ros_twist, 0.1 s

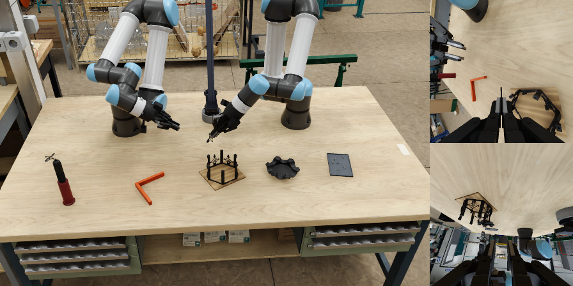R 316 -174 189, 0 82 -57, -100 -5 -7, 20. L 373 -1 184, -1 -61 -79, -27 77 -58, 2. Camera 1720 -78 1168, -79 4 -61, 6 100 -1

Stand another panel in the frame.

right_twist: {linear: {x: -0.011, y: -0.211, z: 0.041}, angular: {x: -0.27, y: -0.23, z: 0.26}}
right_gripper: {position: 0.020}
left_twist: {linear: {x: 0.215, y: 0.066, z: 0.024}, angular: {x: 0.81, y: 0.45, z: 0.83}}
left_gripper: {position: 0.000}
